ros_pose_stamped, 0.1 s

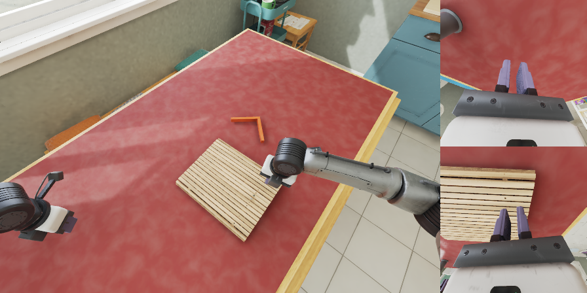R 474 -175 86, 5 2 -100, -45 -89 -4, 15. L 330 421 129, 0 0 -100, -15 -99 0, 16. Base. Head 0 58. Camera 229 0 679, 54 0 -84, 0 -100 0
right_pose: {position: {x: 0.4744, y: -0.1750, z: 0.0864}, orientation: {x: -0.972, y: 0.232, z: -0.024, w: 0.014}}
right_gripper: {position: 0.0152}
left_pose: {position: {x: 0.3303, y: 0.4205, z: 0.1290}, orientation: {x: -0.997, y: 0.077, z: 0.000, w: 0.000}}
left_gripper: {position: 0.0158}
base: {forward: 0.0000, left: 0.0000, turn_left: 0.000}
head: {pan: -0.004, tilt: 1.006}

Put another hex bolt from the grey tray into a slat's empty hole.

right_pose: {position: {x: 0.4963, y: -0.2260, z: 0.0878}, orientation: {x: -0.966, y: 0.210, z: -0.153, w: -0.005}}
right_gripper: {position: 0.0102}
left_pose: {position: {x: 0.3301, y: 0.4202, z: 0.1292}, orientation: {x: -0.997, y: 0.077, z: 0.001, w: 0.000}}
base: {forward: 0.0001, left: 0.0002, turn_left: 0.000}
head: {pan: -0.007, tilt: 1.006}
